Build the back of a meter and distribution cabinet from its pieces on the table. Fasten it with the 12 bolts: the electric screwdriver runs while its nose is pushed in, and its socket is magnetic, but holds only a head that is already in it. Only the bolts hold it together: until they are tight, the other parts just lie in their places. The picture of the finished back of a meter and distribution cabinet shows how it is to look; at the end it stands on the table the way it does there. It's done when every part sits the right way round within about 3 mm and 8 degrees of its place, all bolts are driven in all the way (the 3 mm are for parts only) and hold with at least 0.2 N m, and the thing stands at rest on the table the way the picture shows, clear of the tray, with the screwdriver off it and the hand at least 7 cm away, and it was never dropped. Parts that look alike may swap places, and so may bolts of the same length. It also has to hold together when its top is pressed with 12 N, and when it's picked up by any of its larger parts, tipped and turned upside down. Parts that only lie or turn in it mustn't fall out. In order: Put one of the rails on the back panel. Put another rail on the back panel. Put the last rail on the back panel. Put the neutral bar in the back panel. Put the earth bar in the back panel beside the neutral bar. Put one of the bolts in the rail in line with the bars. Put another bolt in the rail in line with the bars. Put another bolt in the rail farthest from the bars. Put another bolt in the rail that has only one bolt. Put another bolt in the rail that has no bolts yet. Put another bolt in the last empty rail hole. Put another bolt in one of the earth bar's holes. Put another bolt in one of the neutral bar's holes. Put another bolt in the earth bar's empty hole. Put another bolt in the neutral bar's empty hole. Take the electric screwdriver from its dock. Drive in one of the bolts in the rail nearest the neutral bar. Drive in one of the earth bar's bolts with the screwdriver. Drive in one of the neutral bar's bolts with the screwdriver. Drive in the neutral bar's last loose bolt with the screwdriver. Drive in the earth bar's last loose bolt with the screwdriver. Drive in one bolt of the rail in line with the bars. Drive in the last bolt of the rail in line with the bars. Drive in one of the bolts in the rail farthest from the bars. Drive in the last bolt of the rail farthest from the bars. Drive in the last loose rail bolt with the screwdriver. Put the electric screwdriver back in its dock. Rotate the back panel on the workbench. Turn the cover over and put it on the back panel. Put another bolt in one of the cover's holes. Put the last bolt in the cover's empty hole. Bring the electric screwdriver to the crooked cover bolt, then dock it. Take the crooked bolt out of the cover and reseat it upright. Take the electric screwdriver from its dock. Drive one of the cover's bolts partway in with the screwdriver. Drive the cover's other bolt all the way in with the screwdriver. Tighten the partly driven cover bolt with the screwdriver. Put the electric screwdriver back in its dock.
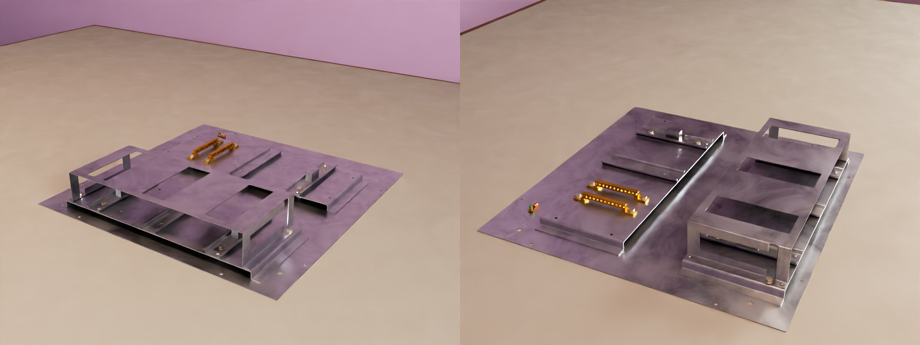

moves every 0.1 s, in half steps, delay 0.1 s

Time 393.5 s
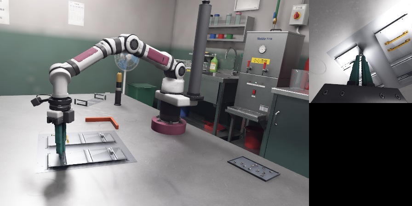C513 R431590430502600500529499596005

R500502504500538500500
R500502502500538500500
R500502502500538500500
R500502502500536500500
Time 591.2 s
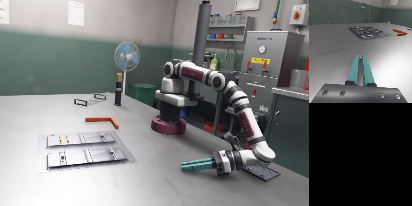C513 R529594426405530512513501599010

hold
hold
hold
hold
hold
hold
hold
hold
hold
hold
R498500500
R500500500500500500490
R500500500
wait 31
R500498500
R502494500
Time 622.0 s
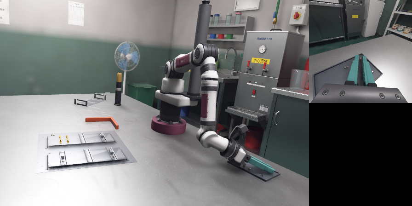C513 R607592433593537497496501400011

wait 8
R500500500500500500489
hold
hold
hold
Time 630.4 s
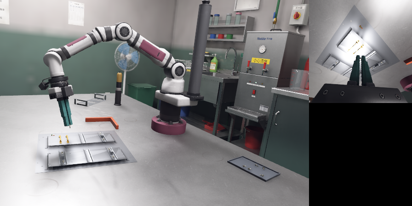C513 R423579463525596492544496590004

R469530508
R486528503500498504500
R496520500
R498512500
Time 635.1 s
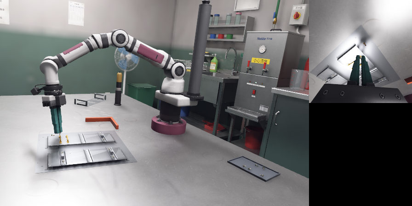C513 R415588465515599495537499593004

R500506500
hold
hold
hold
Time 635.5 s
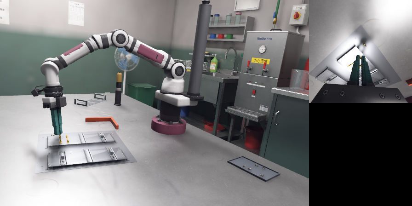C513 R415589465514599495538499593004

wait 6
R500502500
hold
R500502500
R500504500
R500504500
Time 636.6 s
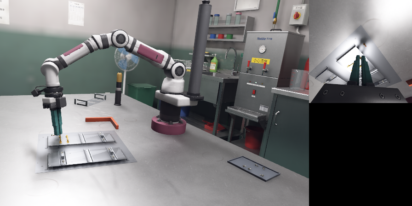C513 R415589465514599495538499593004

R498504500500504500500
R500502500500516500500
R500502500500528502500
R502502502500534502500
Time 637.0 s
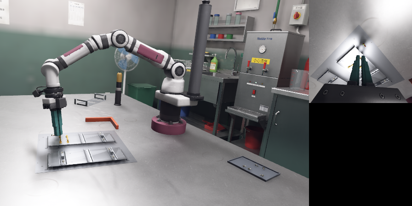C513 R415590465513599494545499589004

R502502504500534500500
R502502504500534498500
R500502502502534500500
R500502502502534500500
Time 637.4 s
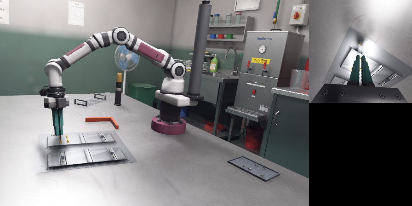C513 R415590465511599491567499574004

R500502502500534500500
R502502502500534500500
R502500502500534500500
R502500502500534500500
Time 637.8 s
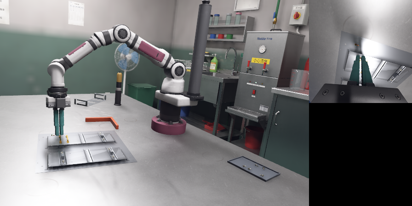C513 R415590465508599488584499555004

R502500502502534500500
R502500502502534500500
R502502500500534500500
R502500500500534498500
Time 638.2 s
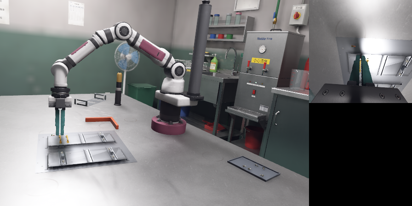C513 R415590465505599487595500531004

R502500500500534498500
R502500500500534500500
R502500500500534500500
R502500500500534500500
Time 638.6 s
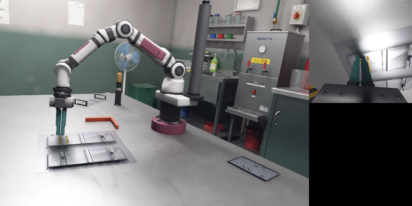C513 R415590464501599486600499505004

R502500500500534500500
R502500500500534500500
R502500500498530500500
R502500500498518500500
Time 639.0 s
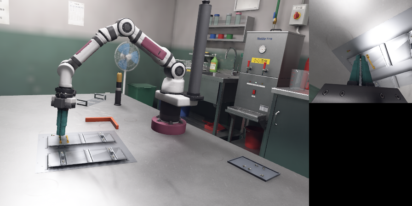C513 R415590464498599486598500479004

hold
hold
hold
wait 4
R500498500
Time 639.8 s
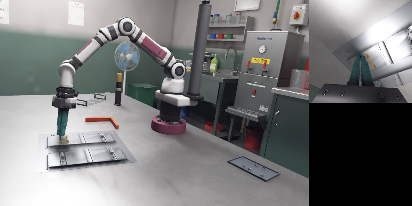C513 R415590464497599486597499475004

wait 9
R500500500
hold
R500500500500500500514
R500500500500500500509
hold
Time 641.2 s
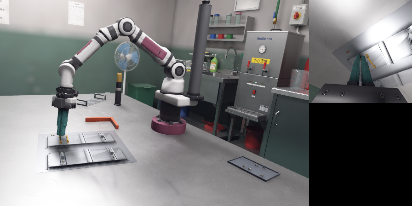C513 R415590464497599486597499475004

hold
hold
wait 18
R500494500
R500488500
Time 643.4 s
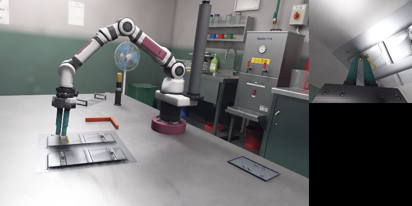C513 R415590464497599486597499475013

R500480500
R504472500502500498500
R518470499504502496500
R534472497506504494500
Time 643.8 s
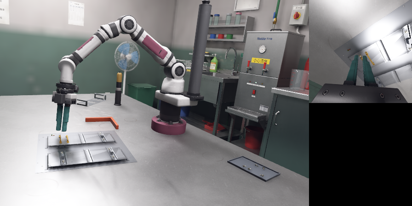C513 R415585464497599487597499474013

R557478492509506493500
R575484488513510489500
R585488484515512485500
R594492483517512485500
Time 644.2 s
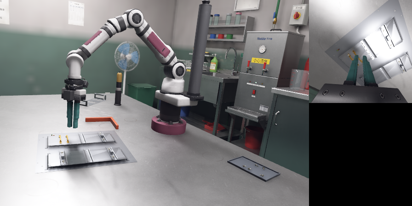C513 R429580463503600494595496468013

R596496481517512485500
R596500479517512483500
R596500479517512483500
R596498479517512483503
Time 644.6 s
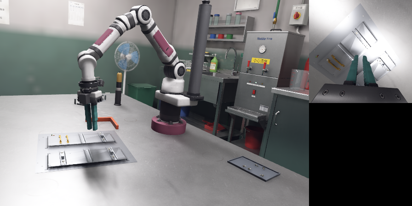C513 R449580458513599507591491459013

R596498481517512483500
R598500483517512483496
R600500483515512483500
R600500481515512483500
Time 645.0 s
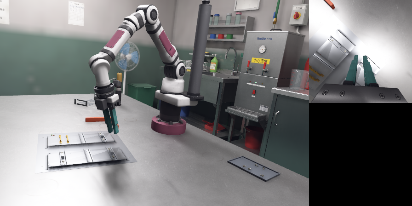C513 R469579455524596518586488450012

R600500479517514483500
R598498477517514483500
R598498479517512483500
R598502481517512483500
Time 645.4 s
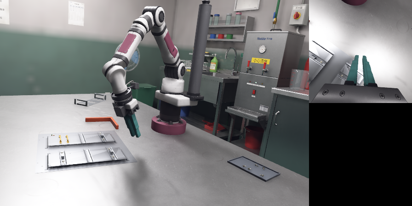C513 R488579451534590526580487441012

R598504479515514483503
R598506477515514483500
R598506477515514483500
R600506481517514483495
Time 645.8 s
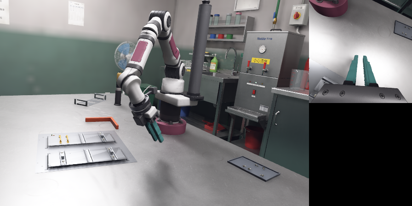C513 R509580447546582534573487433015

R600504479517514483500
R602504475515514483500
R600506475515514483500
R598510477515514483500
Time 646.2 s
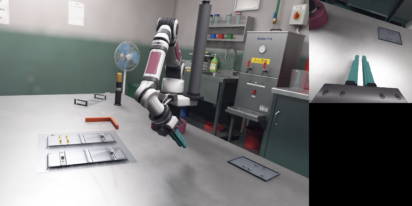C513 R531581443557572539565489425009

R596512479515514483500
R596512479517514483500
R596512481517514485500
R596512481515516485500
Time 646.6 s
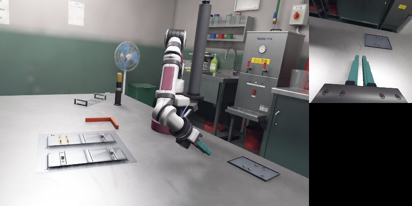C513 R551584438568560542557493418009

R596512479515516483500
R594514479515514485500
R584516482513512487500
R571514485511512489500
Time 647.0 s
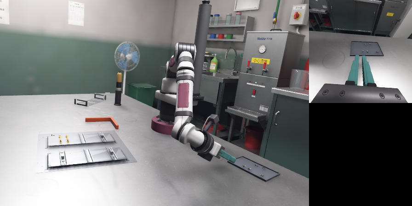C513 R574587434578546543548499412009

R553510490507510492500
R532508496
R516506499
R506504500500502498500
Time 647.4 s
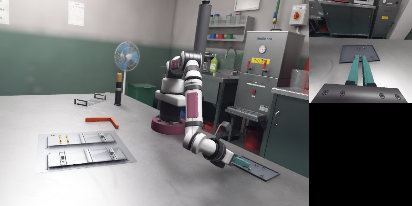C513 R584589433582541541544502410009

hold
R502502500
hold
hold
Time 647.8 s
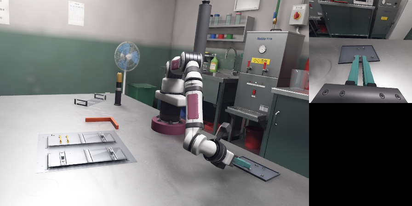C513 R585589433582540540543501410009

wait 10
R504504502
R508508505
R512510505
R514510507
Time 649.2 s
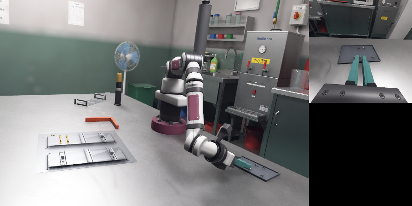C513 R586591434582540540543501410009

R514510507
R510510505
R506506502
R504502502
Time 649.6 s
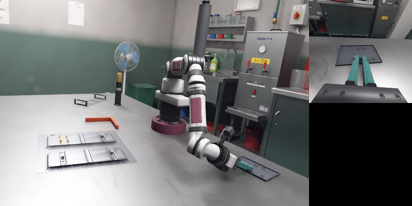C513 R588593435582540540543501410009

hold
R502500500
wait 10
R500498500
R500496500
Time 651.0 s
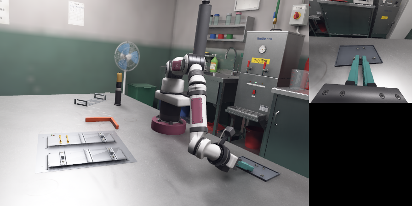C513 R589593435582540540543501410009

hold
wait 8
R500502500
hold
hold
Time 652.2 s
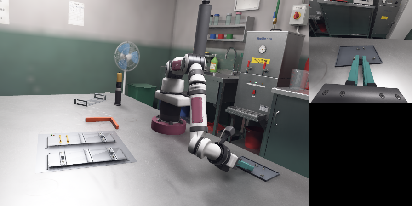C513 R589593435582540540543501410009

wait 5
R500500500500500500490
hold
hold
hold
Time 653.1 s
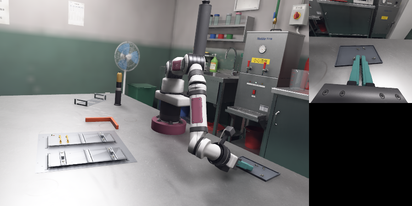C513 R589593435582540540543501410005

hold
hold
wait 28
R500496498
R498490498
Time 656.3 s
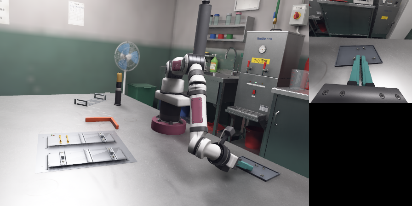C513 R589593435582540540543501410004

R494484496
R490478493498500500500
R479476486490498497500
R463476479482496497500
